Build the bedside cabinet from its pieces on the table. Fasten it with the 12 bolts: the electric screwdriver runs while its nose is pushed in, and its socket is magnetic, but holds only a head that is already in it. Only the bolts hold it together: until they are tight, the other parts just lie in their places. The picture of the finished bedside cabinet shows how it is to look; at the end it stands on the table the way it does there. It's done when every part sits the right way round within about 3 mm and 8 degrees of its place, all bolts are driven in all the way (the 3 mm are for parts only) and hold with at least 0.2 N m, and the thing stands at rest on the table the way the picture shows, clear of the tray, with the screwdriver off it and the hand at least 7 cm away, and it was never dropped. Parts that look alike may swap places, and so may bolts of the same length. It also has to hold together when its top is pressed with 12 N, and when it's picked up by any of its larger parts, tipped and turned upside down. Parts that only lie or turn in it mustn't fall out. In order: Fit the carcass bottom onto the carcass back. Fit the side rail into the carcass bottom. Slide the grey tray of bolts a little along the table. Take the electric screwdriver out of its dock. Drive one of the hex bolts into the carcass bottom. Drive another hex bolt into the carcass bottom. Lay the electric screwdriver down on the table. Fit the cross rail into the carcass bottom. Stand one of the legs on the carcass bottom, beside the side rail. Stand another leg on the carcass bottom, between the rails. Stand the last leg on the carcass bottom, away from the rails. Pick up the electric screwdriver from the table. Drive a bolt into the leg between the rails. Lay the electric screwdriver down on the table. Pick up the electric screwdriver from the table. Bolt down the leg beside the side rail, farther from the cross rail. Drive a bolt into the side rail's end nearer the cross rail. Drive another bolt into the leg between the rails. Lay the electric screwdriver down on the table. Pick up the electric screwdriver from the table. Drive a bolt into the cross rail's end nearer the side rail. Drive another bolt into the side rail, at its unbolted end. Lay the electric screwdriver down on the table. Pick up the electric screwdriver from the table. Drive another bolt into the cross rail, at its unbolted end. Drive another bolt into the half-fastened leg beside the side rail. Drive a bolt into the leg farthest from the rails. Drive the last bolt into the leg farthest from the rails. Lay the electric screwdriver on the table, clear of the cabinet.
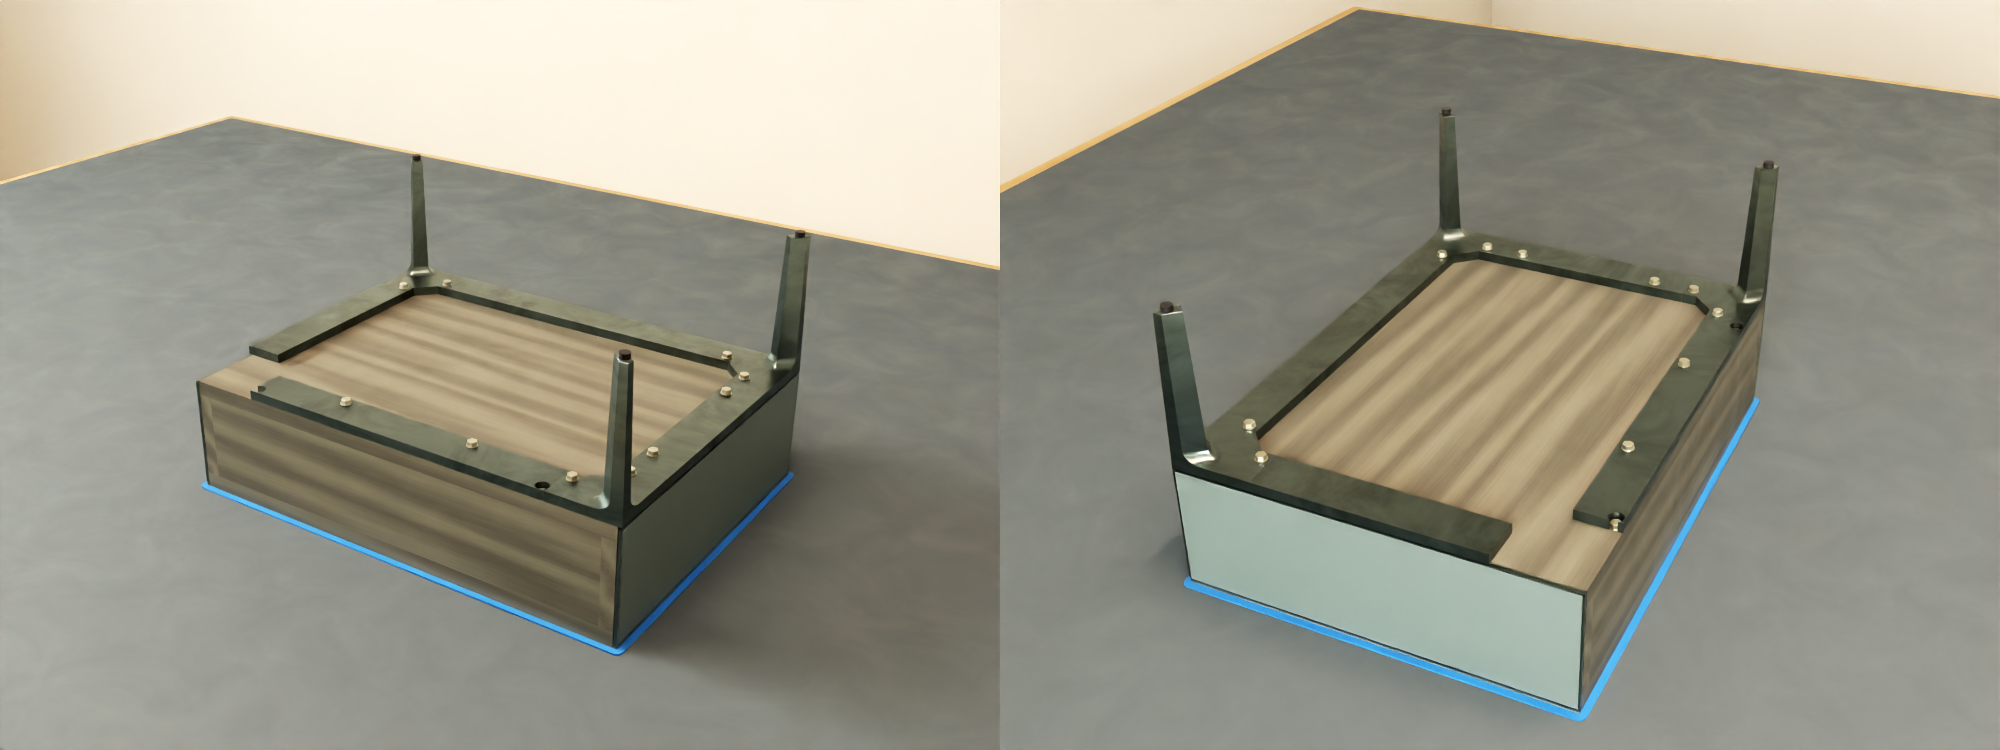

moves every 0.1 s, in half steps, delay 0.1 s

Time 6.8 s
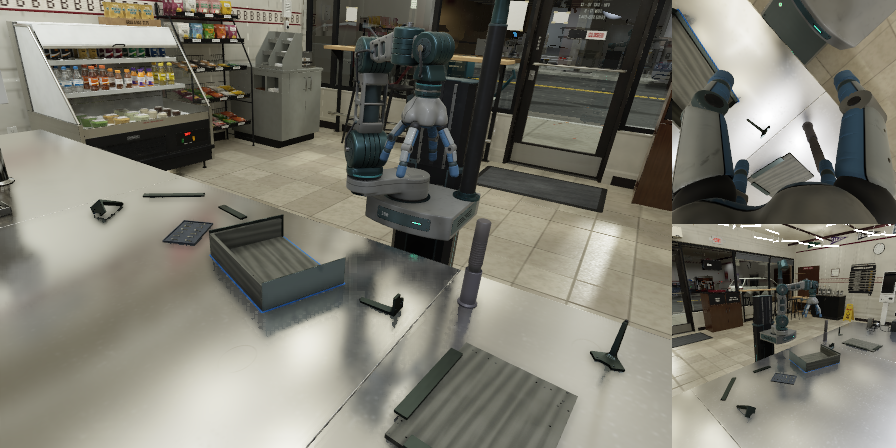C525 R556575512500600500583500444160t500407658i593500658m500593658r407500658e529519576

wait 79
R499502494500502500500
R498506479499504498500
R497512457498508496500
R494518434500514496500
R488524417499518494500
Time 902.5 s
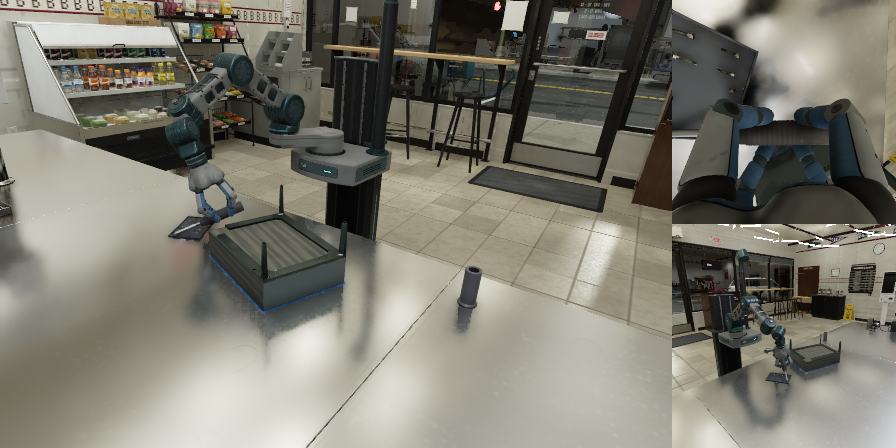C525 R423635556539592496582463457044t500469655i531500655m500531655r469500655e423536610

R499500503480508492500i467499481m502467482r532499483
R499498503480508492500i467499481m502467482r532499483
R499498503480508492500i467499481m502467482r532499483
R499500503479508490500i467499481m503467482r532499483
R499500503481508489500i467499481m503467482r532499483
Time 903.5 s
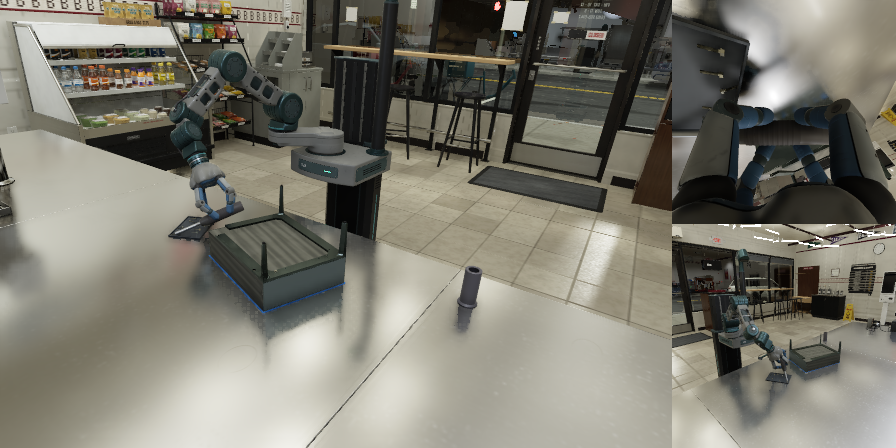C525 R423635557548578460570439464044t500469655i531500655m500531655r469500655e415535624

R499498503480508492500i467499481m503467482r531499483
R498498501480508492500i467499481m503467482r531499483
R498498501490504494500i467499481m503467482r531499483
R498498501506498499500i467499481m503467482r531499484
R499498498516494505500i467499481m503467482r531499484
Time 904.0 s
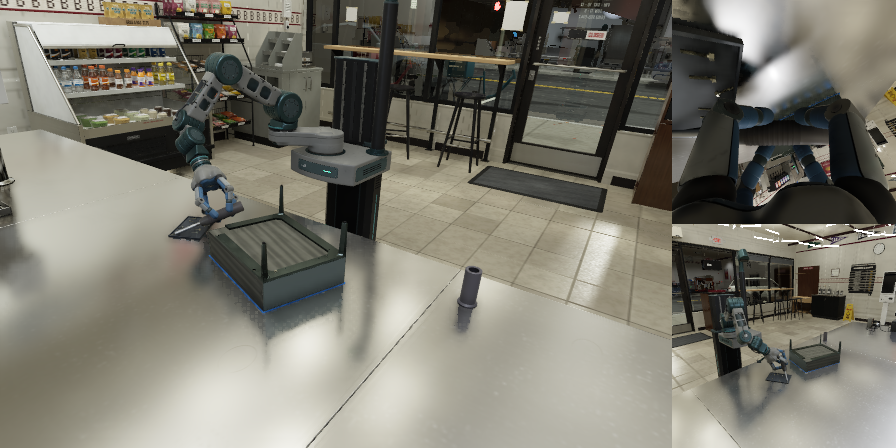C525 R423635557549568446565430470043t500469655i531500655m500531655r469500655e411538628

R500498496520494508500i467499481m503467482r531499484
R500496496520494508500i467499481m503467482r531499484
R499496498519494506500i467499481m503467482r531499484
R499496498519492506500i467499481m503467482r531499484
R498496496520492508500i467499481m503467482r531499484
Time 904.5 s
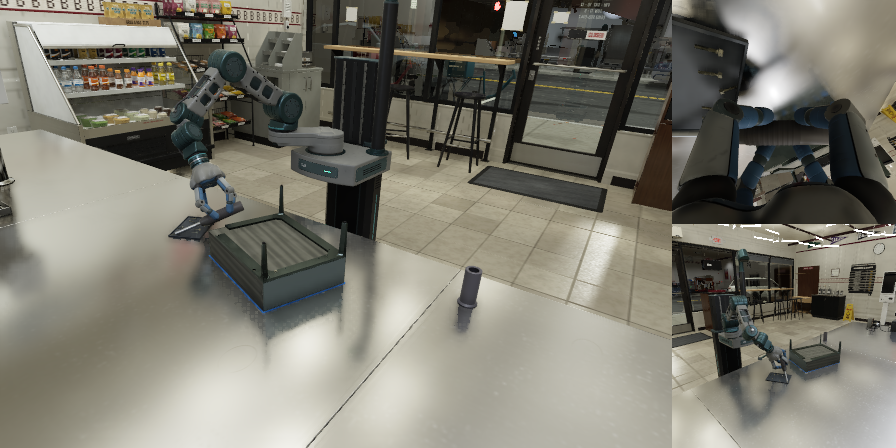C525 R423635557548579461570439463043t500469655i531500655m500531655r469500655e415535624

R500498496520494508500i467499481m503467482r531499484
R500498496520494508500i467499481m503467482r531499484
R499498498520492508500i467499481m503467482r531499484
R499496498520492508500i467499481m503467482r531499484
R501496497515494504500i467499481m503467482r531499484
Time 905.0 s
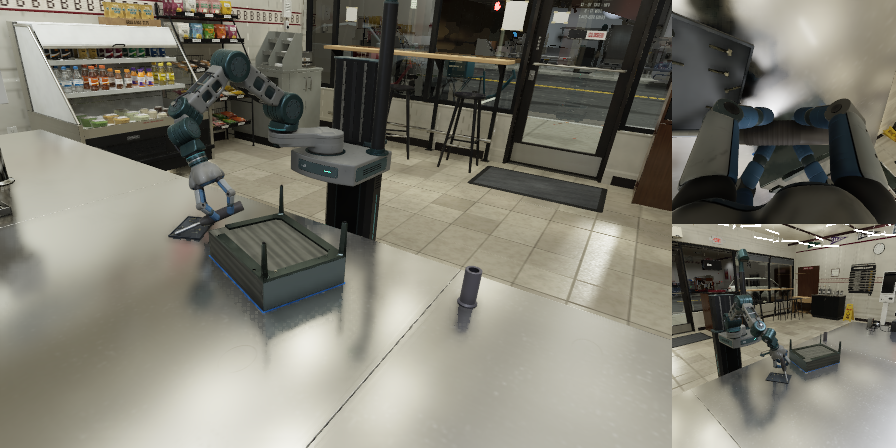C525 R422635557544588481578453458043t500469655i531500655m500531655r469500655e420534616

R504494498507498501500i467499481m503467482r531499484
R506492504501500502500i467499481m503467482r531499484
R509486509i467499481m503467482r531499484
R511484513499500503500i467499481m503467482r531498484
R514484515499500503500i467499481m503468482r531498484
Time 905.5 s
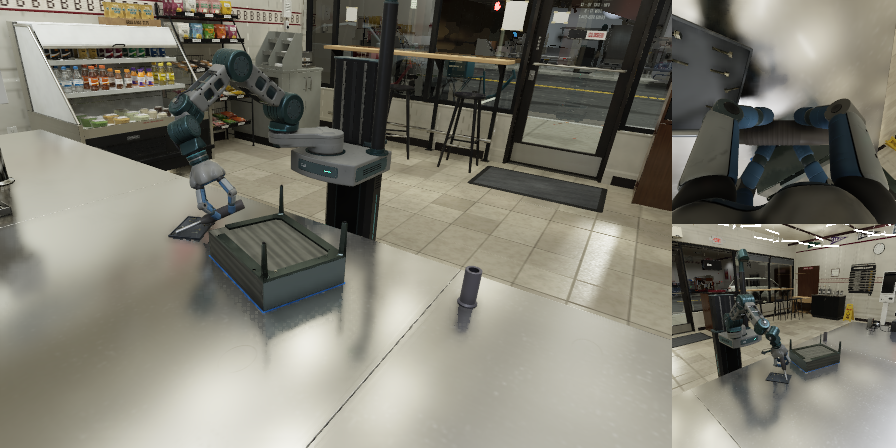C525 R423633558542590486579456457043t500469655i531500655m500531655r469500655e422533616

R515484517499500503500i467498481m503468482r531498484
R515488517500500504500i467498481m503468482r531498484
R512492516500500504500i467498481m503468482r531498484
R508494512499500503500i467498481m503468482r531498484
Ri467498481m503468482r531498484
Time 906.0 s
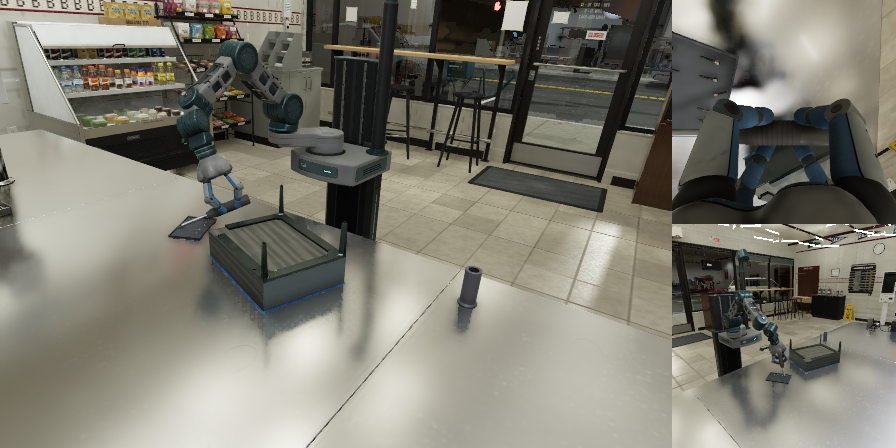C525 R427630562539591485580458457043t500469655i531500655m500531655r469500655e426527620

R501498502i467498481m503468482r531498484
Ri467498481m503468482r531498484
Ri467498481m503468482r531498484
Ri467498481m503468482r530498484
Ri467498481m503468482r530498484
Ri467498481m503468482r530498484
Ri467498481m503468482r530498484
Ri467498481m503468482r530498484
R500498500498500501500i467498481m503468483r530498485
Ri467498481m503468483r530498485
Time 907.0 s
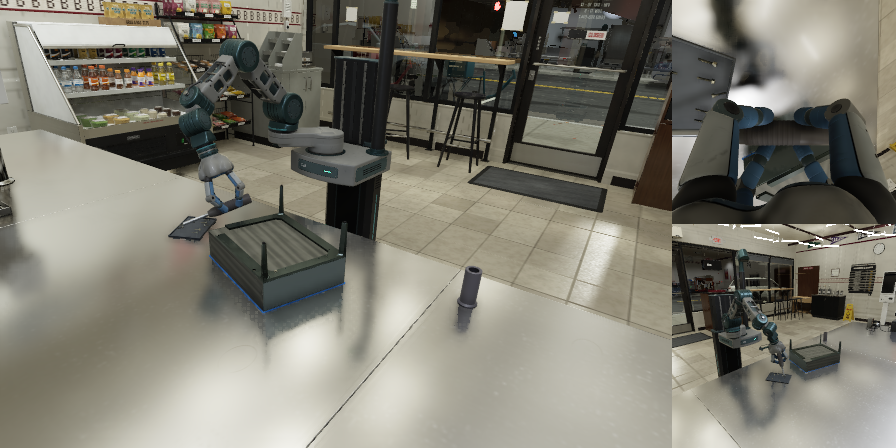C525 R428630562539591485580458458043t500469655i531500655m500531655r469500655e426527621

Ri467498481m503468483r530498485
Ri467498480m503468482r530498484
Ri467498480m503468482r530498484
Ri467498481m503468483r530498485
Ri467498481m503468482r530498484
Ri467498481m503468482r530498484
Ri467498481m503468483r530498485
Ri467498481m503468483r530498485
Ri467498481m503468483r530498485
Ri467498481m503468483r530498485
Ri467498481m503468483r530498485
Ri467498481m503468483r530498485
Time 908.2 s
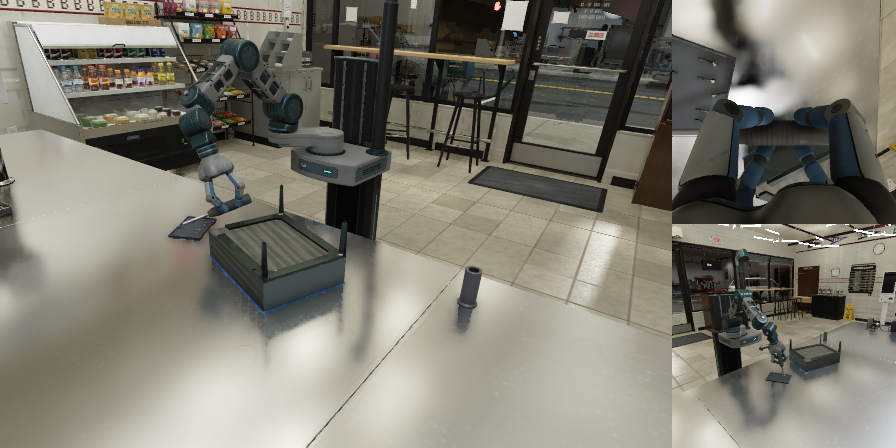C525 R428630562539591484581458458043t500469655i531500655m500531655r469500655e426526621

R502496499i467498481m503468483r530498485
R505490493498504501500i467498481m503468483r530498485
R513484485497510499500i467498481m503468483r530498485
R522472471495516498500i467498481m503468483r530498485
R531464458492522497500i467498481m503468483r530498484
R539456443487530495500i467498481m504468483r530498484e526482507
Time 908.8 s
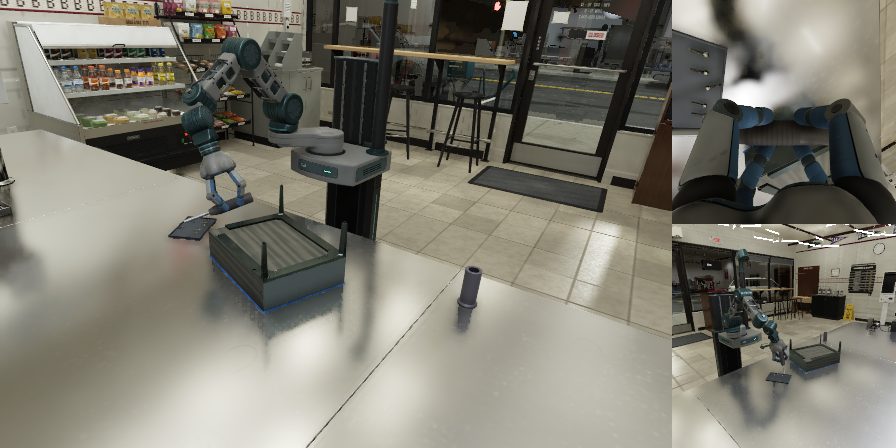C525 R430627559538590480577457453043t500469655i531500655m500531655r469500655e428524621

R544452431485536492500i467498481m504468483r530498485
R545448429484538490500i467498481m504468483r530498485
R550448426484540490500i467498481m504468483r530498485
R554446429483540488500i467498481m504468483r530498485
R557446431481540485500i467498481m504468483r530498485
